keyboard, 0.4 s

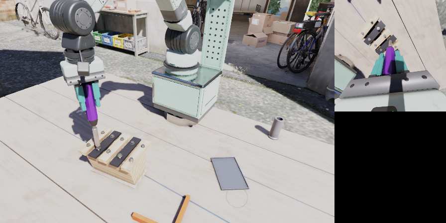R -210 304 518, 0 100 -1, -84 0 -55, 29. Camera 596, 1 53 85, 100 -2 0

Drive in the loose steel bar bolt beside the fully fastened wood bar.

> f4 s1 x10
